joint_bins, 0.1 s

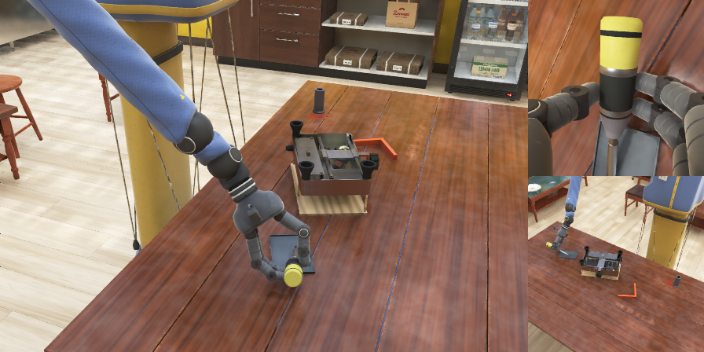R joints 30 82 -80 97 1 -24 -117, 635 -732 62, 64 -15 -75, -73 -41 -54, 31, tips 0 -26 176, 15 27 178, -15 27 178. Torso joints 905. Base. Camera 874 -1565 757, -30 82 -48, 94 35 1

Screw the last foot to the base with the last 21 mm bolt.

128 128 128 129 128 127 128 27 128 128 128 128 128 128 128 128 128 128 128 128 128
